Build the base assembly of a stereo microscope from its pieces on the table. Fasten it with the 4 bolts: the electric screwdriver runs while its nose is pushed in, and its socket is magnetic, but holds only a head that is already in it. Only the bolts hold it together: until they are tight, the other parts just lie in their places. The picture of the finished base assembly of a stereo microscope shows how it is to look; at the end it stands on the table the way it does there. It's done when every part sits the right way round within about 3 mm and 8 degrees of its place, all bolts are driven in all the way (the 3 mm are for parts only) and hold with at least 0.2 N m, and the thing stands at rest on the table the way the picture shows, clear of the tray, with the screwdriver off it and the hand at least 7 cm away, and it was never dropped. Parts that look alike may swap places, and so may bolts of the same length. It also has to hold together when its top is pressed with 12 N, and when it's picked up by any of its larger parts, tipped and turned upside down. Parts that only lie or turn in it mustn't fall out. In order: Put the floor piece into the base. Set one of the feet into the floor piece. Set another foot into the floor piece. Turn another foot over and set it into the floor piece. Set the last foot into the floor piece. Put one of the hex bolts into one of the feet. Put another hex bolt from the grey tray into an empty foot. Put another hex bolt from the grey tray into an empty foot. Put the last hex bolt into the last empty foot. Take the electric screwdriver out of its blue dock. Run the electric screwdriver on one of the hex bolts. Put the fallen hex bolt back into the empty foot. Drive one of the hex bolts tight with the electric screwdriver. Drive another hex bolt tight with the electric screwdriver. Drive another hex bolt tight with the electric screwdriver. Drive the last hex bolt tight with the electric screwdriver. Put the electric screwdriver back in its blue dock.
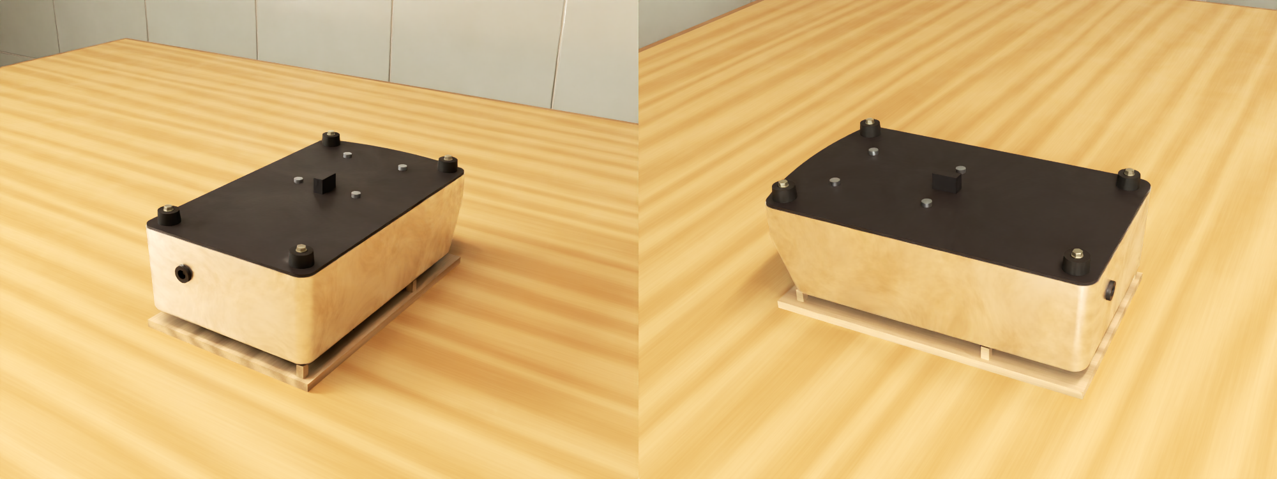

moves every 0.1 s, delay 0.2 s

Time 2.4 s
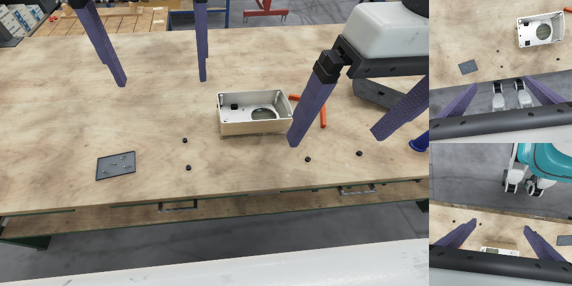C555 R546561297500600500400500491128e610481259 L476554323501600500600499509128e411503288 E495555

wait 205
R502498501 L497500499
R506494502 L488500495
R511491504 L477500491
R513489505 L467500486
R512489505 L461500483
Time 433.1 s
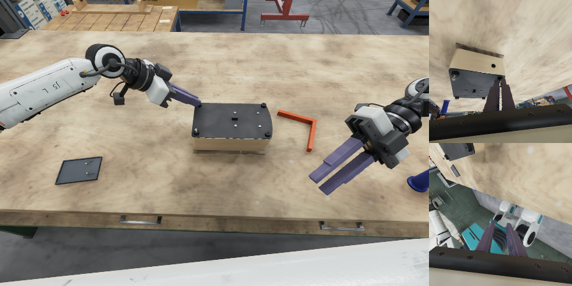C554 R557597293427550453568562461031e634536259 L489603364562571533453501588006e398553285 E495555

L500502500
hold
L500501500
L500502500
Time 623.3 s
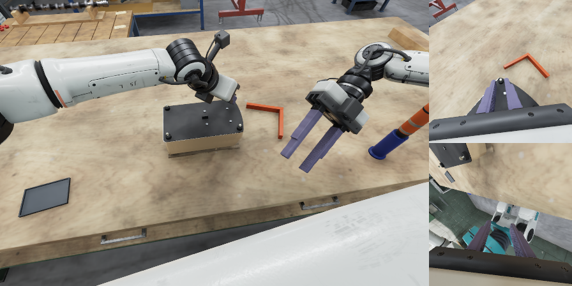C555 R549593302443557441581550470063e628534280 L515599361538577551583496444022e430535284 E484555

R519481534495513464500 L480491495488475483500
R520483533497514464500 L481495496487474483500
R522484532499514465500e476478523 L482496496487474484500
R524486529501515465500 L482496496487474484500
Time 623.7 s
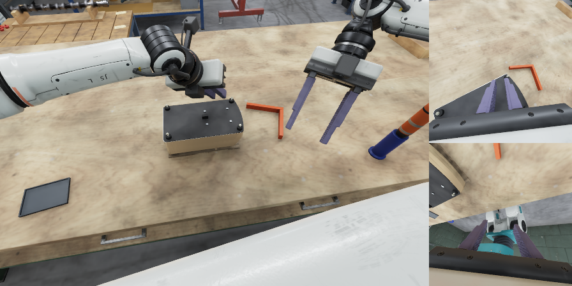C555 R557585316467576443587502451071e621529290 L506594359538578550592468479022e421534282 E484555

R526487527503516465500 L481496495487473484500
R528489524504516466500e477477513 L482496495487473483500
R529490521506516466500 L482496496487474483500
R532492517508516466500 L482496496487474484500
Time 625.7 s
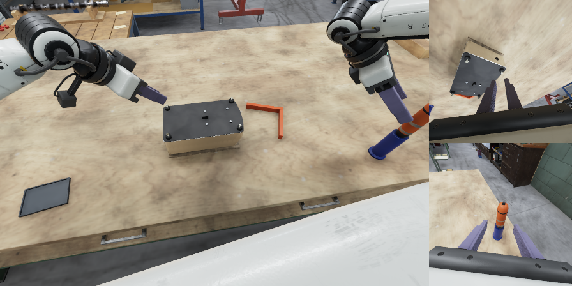C555 R620582331574561472464500407071e613513295 L465589351535581547421498561022e393545263 E484555

L482503496488472485500
L481503496488472485500e491501490
L482503496489473485500
L482502497489473485500
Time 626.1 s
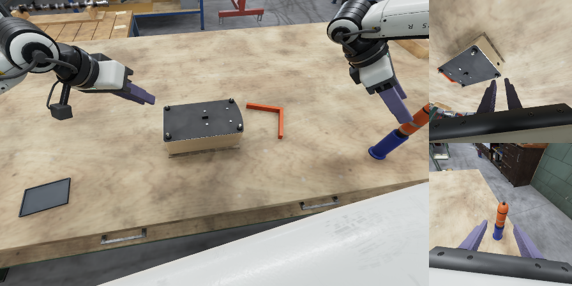C555 R620582331574562472464500407071e613514295 L457590349534582546406527522022e390548259 E484555

R500500500 L482503497488472485500
L481504497488472485500
L481504496488472486500
L481504495488472486500
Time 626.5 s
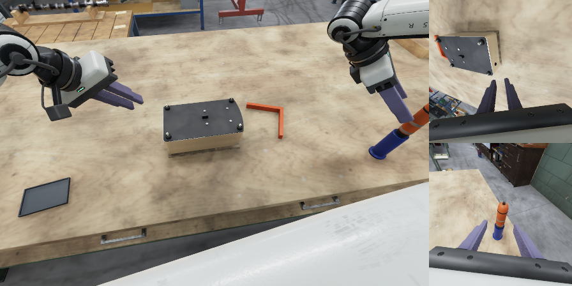C555 R620582331573562472464500407071e614513295 L449591348534582545415548476022e386548255 E484555

L482504496489472485500
L482505496489472485500
L482505496489472486500
L481504497489472486500
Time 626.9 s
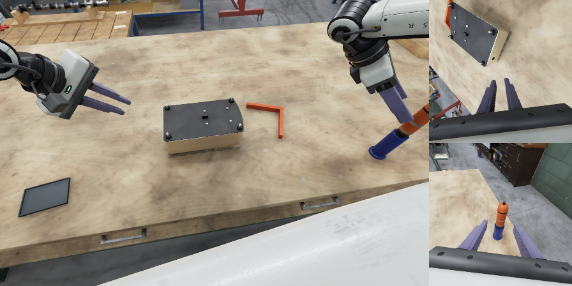C555 R620582331573562472464500407071e613513295 L440593346533583545447556436022e383550251 E484555

L481506496488472486500
L481506496488472486500
L482505496489472486500
L483505496490473486500
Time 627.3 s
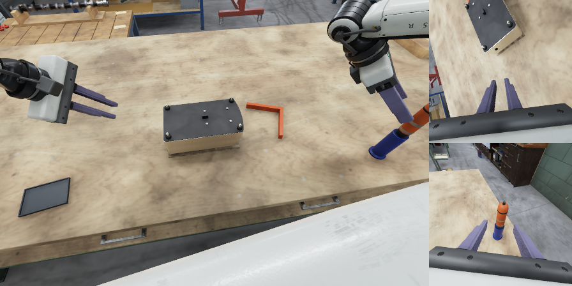C555 R620582331573562472464500407071e613513295 L432595344532584544491549413022e381551247 E484555

L484504497490475487500
L487504497491480490500
L491503498494485493500
L495501499497491496500
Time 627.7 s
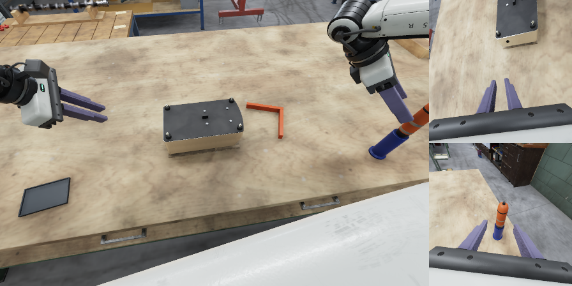C555 R620582331574562472464500407071e614513295 L425597343533584543535532412022e380552243 E484555

L498500500
hold
L500500500
L500500500500500500500
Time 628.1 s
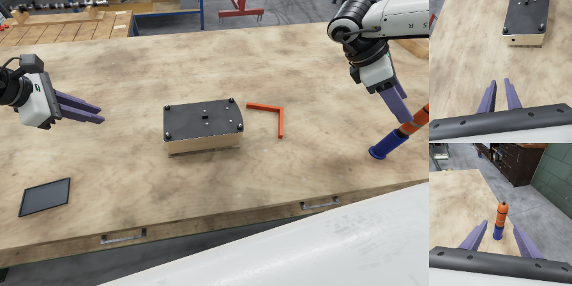C555 R620582332574562472464500407071e614513295 L423598343532584543546526415022e379553242 E484555

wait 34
R501501500500500500482
R506505498
R512510495
R516513493499500500500
R518514492
R518515493
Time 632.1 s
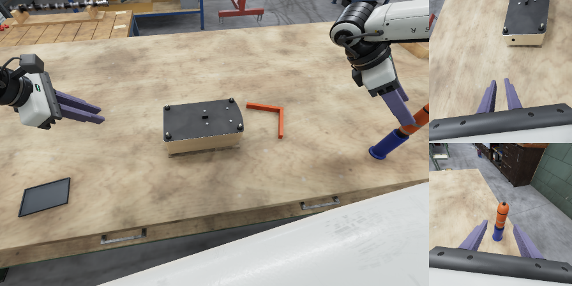C555 R623584330573562471464500407061e615515294 L423598342532584543546526415022e379553242 E484555

R517515493e512514491
R516513494500500499500e512517491
R515512495
R511508496
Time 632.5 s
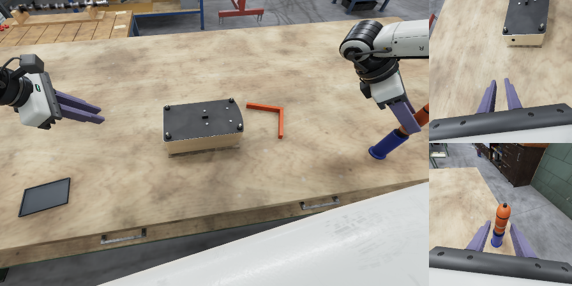C555 R631591327573561471464499407053e620519290 L423598343532584543546526415022e379552242 E484555

R507505497
R503503498
R502502499
hold
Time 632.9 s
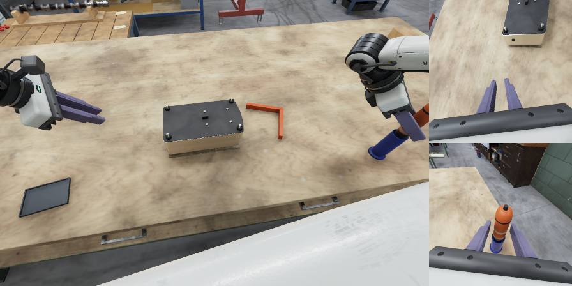C555 R633597329574561471464500407053e620525291 L419600345532584543547526415022e377555244 E484555

hold
R500500500500500500460
R500500500500500500460
R500500500500500500460
hold
R499500501500500500460
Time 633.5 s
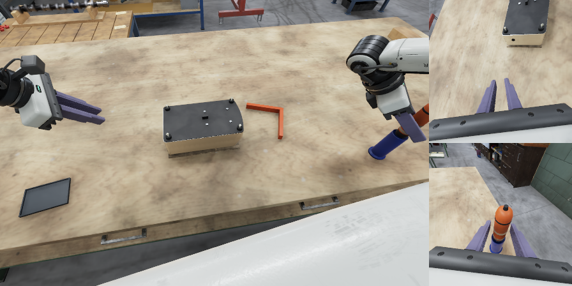C555 R633597329574561471464499407053e620525291 L419600345532584543546526415022e377555245 E484555

R499500500500500500468
hold
hold
hold
hold
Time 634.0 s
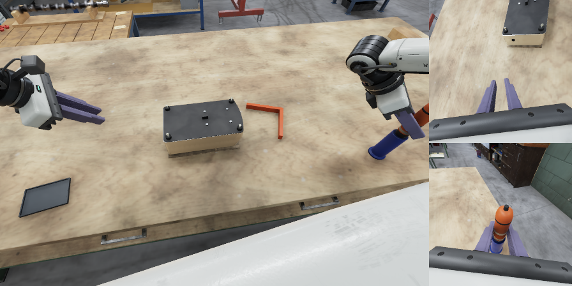C555 R633597329574560471464500407032e620525291 L419600345532584543547526415022e377555245 E484555

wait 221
R499498500 L500497500e499495500
R499491500 L500491500e499489500
R499482500e501485499 L499483500e500482500
R500475500e501478499 L500478499e500477500
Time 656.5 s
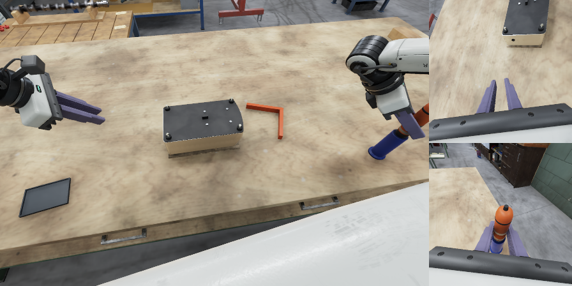C555 R633597329574560471464500407032e620525291 L420600345532584543547526415022e377554245 E484555

R500472500e500473500 L500474499e500473500
R500470500e500471500 L500472500e500471500
R500471500e500472500 L500472500e501471500
R500475500e500475501 L500476500e502475500
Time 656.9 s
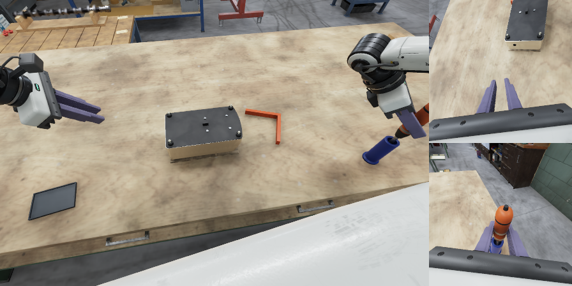C555 R635596329574561472465500406032e622524290 L421599344532584543547526416022e378553243 E484555

R499482500e500481501 L500483500e502482499
R499490500 L500491500
hold
hold
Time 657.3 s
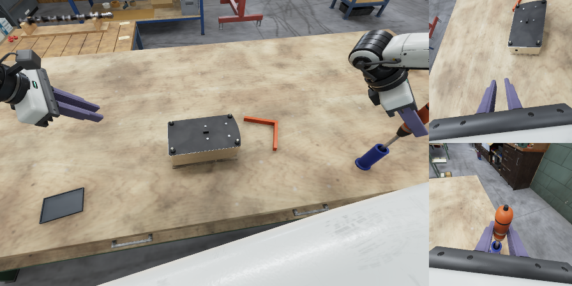C555 R635598327574561472465500406032e623527288 L421601341531584543547526416022e379555240 E484555

hold
hold
hold
R500499500
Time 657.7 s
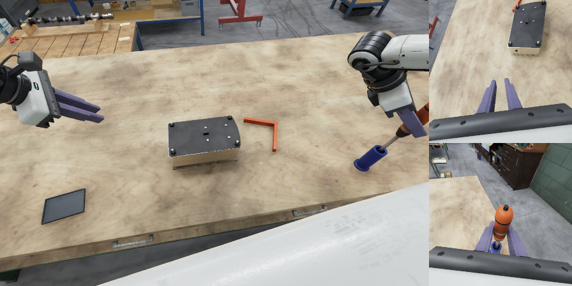C555 R635600327574561472465500406032e623528288 L422602341531584543547526416022e379557240 E484555

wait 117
R500496500
R499487500500500501500
R495480502499498503500
R484480505497493507500
R473485509496488512500
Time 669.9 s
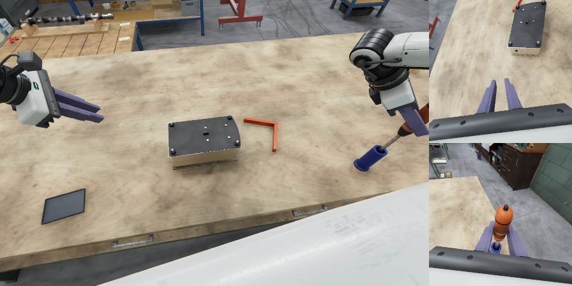C555 R635597327574561472465499406032e624528287 L422602341531584543547526416022e379557240 E484555

R462493513495482516500
R456499515494478518500
R453501517495476519500
R453502518497475518500e498493501
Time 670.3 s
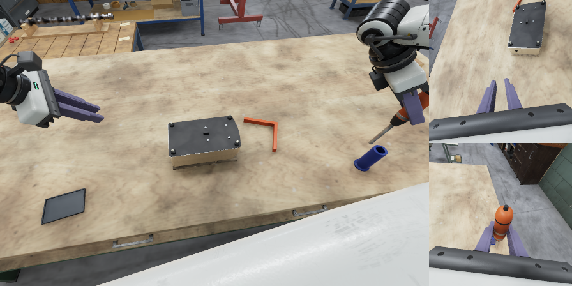C555 R624591331567572481484489402032e624526286 L422602341531584543547526416022e379557240 E484555

R453502517498473516500
R452501517499472515500
R452500518500472514500
R452500518502472513500
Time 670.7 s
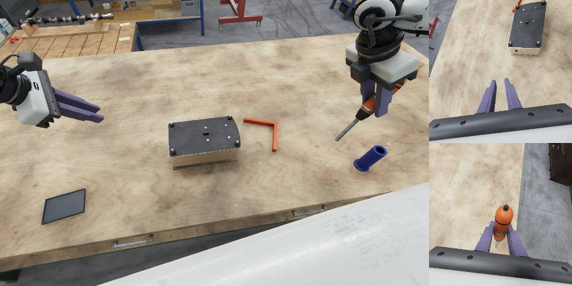C555 R604592338550587499525484405032e623524286 L422602341531584543547526416022e379557240 E484555

R452500518504471511500
R452499518506471510500e498497501
R452499518507471509500
R452499518508471507500
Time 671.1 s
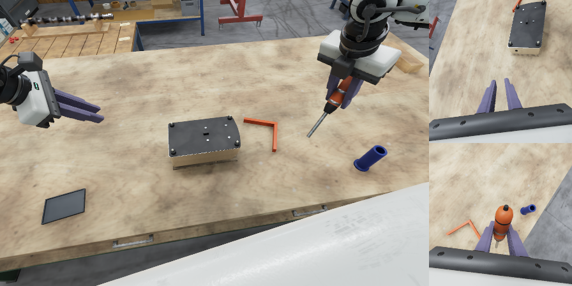C555 R582592346529594518566495425032e622523287 L422603341531584543547526416022e379557240 E484555

R452499518510471505500
R452498518512471504500
R452497518514471503500
R452496518515472502500e493499508
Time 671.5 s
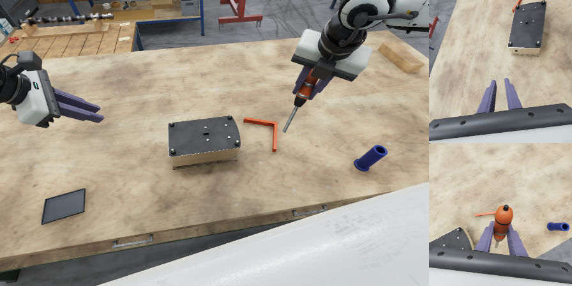C555 R561592353507592538591509460032e621522289 L422602341531584543547526416022e379556240 E484555

R451496518516473500500
R452497518518474499500
R454497516519476498500
R456497514519478498500e486504513
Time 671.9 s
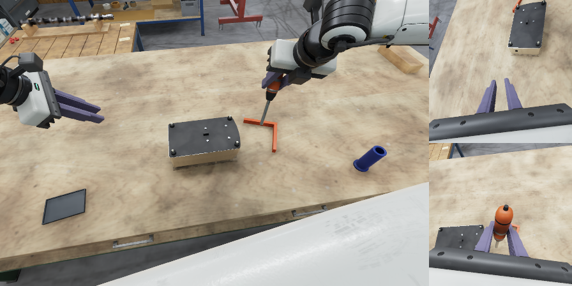C555 R536586365486582555599514504032e614518297 L418597345531584543547526416022e376551244 E484555

R463499512517482497500
R472502509513487497500
R484506505508493499500
R494507501503497500500
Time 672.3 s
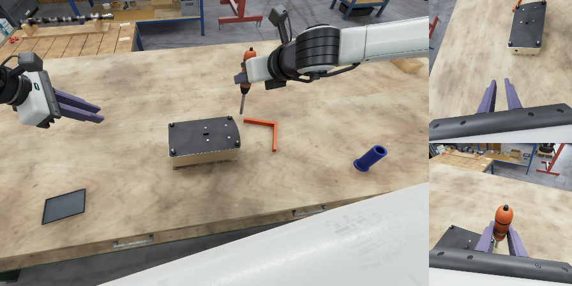C555 R521591367468566568592504539032e611525299 L422603341531584543547526416022e379557240 E484555

R499504500501499500500
R500502501
hold
hold
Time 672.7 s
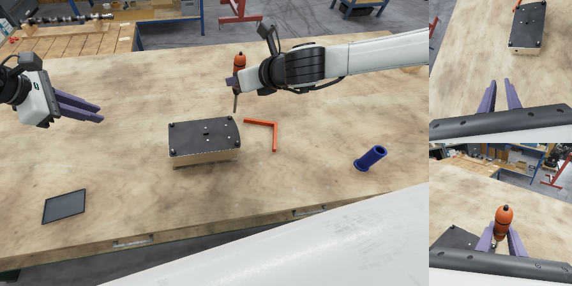C555 R517593368464562570589500545032e609527301 L422602341531584543547526416022e379557240 E484555

hold
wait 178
R498500499
R496500499
R495501499501500501500
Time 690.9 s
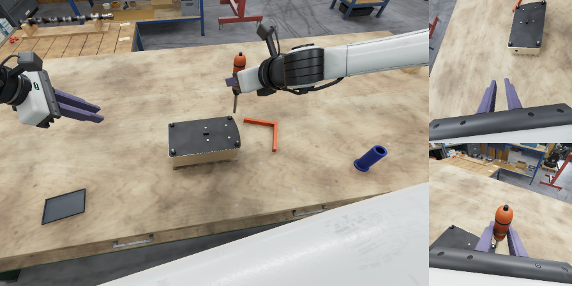C555 R517594368465562570589500545032e609527302 L422603341531584543547526416022e379557240 E484555

R495501500
R495502500
R496503500
R498503499
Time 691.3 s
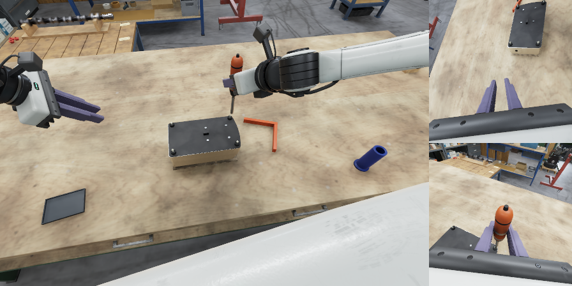C555 R515594368464561571589500545032e608528303 L422603341531584543547526416022e379557240 E484555

R499502499500499500500
R500502499
R501502500
R500501500
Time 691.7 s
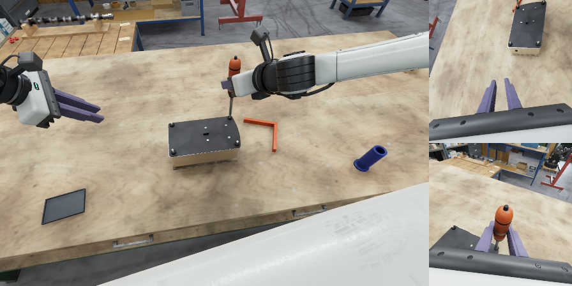C555 R514596368464561571589500546032e607529303 L422603341531584543547526416022e379557240 E484555

R500501500
hold
R500501499
R500501499e498497501
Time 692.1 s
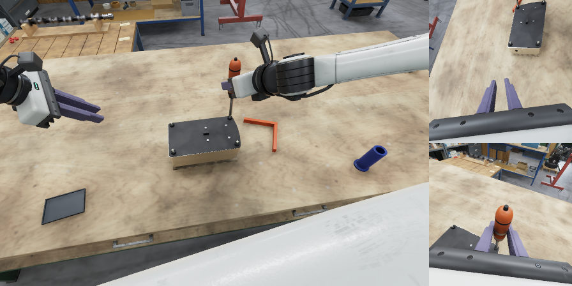C555 R514597368464561571589500546032e607530304 L422603341531584543547526416022e379557240 E484555

R500501500
R500502500
R500503500
R500499499
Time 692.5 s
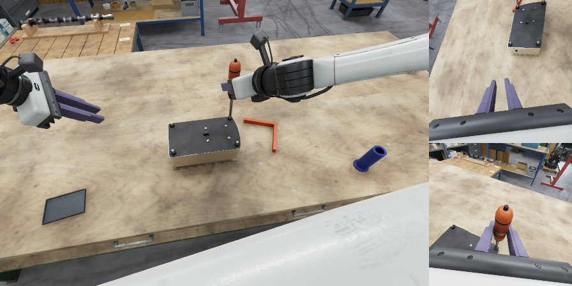C555 R510592372463560571589500546032e603524308 L418598345531584543547526416022e376551244 E484555

hold
hold
hold
hold
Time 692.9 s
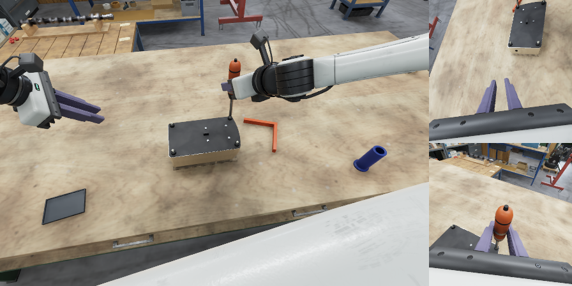C555 R510592372463561571589500546032e603524308 L418598345531584543547526416022e376551244 E484555

hold
hold
hold
hold
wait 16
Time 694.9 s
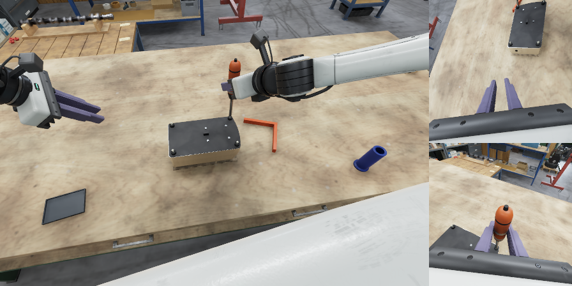C555 R510592372463561570589500546032e603524308 L418598345531584543547526416022e376551244 E484555

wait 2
R500500500
R500501500
R501502500500503500500
R501502500500507500500
R502502500499512500500
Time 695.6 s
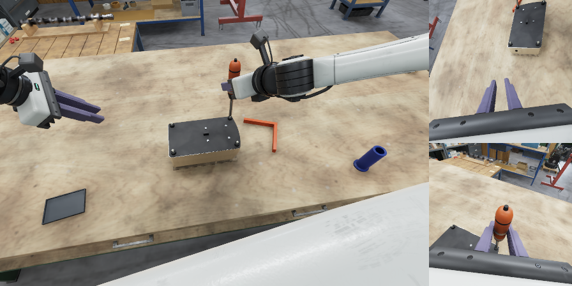C555 R510592372463561571589500546032e603524308 L418598345531584543547526416022e376551244 E484555

R502502500499515500500
R503501500499517500500
R503501500499517500500
R503501500499517500500
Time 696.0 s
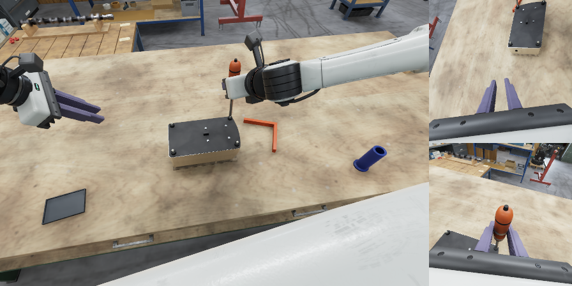C555 R511592373476560576595500531032e597525312 L418598345531584543547526416022e376551244 E484555

R503501500499517500500
R503501500500517500500
R503501499500517500500
R503500499499517501500
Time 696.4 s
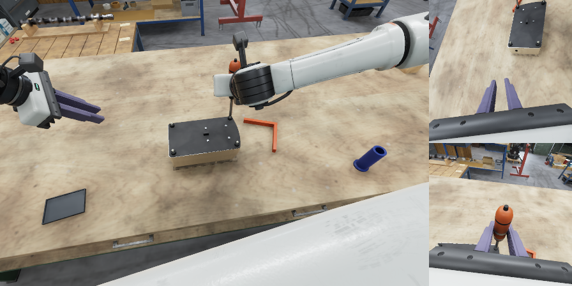C555 R512592373497561580600500505032e586527317 L418598345531584543547526416022e376551244 E484555

R503500500499516501500
R502500500500513500500
R501500499500510500500
R501500499500506500500
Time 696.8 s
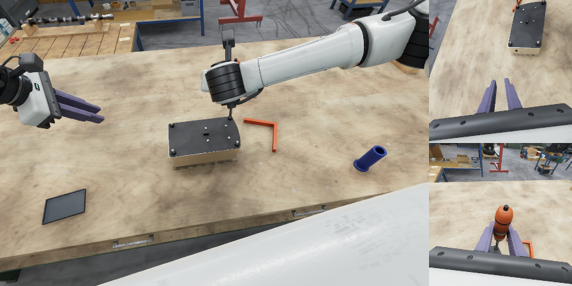C555 R514592373517561578598500479032e575529320 L418598345531584543547526416022e376551244 E484555

hold
hold
hold
Re512559493
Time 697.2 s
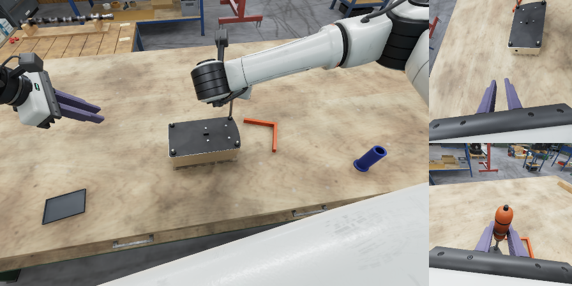C555 R514592373525560576595500469032e570530321 L418598345531584543547526416022e376551244 E484555

Le500500500
R506500502500501500500e506525495
hold
R499501500
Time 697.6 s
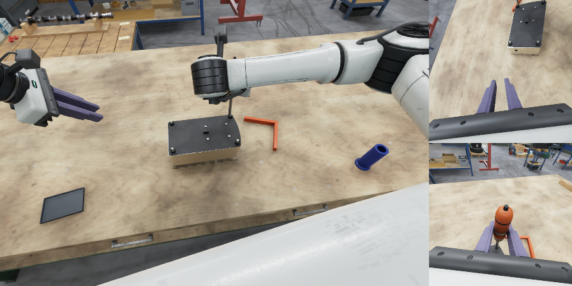C555 R518596369525561575595499469032e576547316 L422601341532585543547525416022e379555240 E484555

R498500500
R499502499
R500503499
R499504499
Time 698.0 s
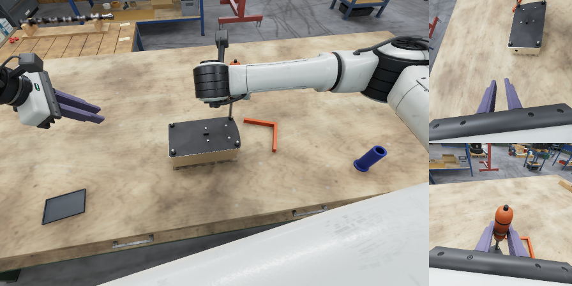C555 R514593373524561576595500469032e573545319 L418598345531584543547526416022e376551244 E484555

R499506499
hold
hold
hold
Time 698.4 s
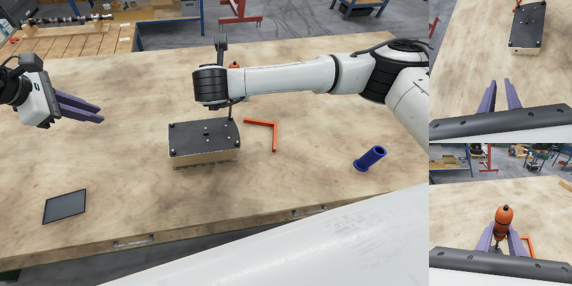C555 R514594373524560576595500469032e572546320 L418597345531584543547526416022e376551244 E484555

R500505500
hold
hold
hold
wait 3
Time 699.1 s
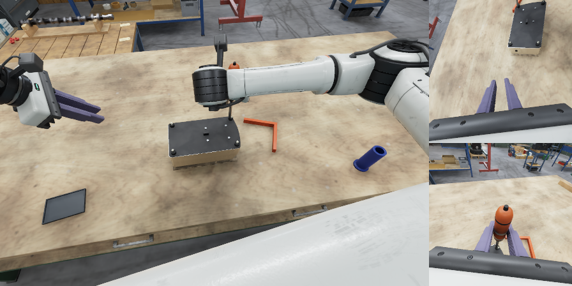C555 R514594373525560576595500469032e572546320 L418597345531584543547526416022e376551244 E484555

Re502519495
R500505500
hold
hold
R500505500
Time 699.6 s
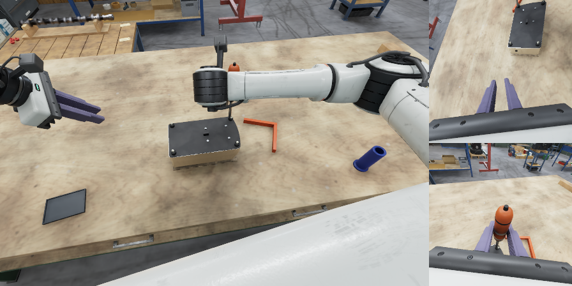C555 R514595373524560576595500469032e573551318 L418598345531584543547526416022e376551244 E484555

R500506500
hold
hold
hold
R500506500
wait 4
R500506499
hold
R500507500
hold
